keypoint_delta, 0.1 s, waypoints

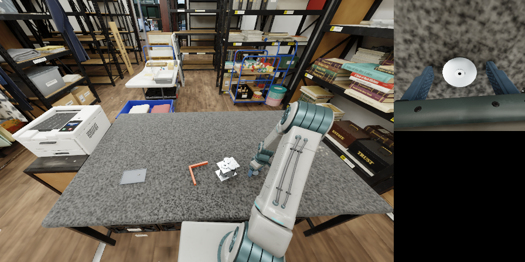R 371 749 461, 0 100 0, -87 0 -50, 80. Base. Camera 765, 0 66 75, 100 0 0

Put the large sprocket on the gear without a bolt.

R500500501465500478535499517 B500500500
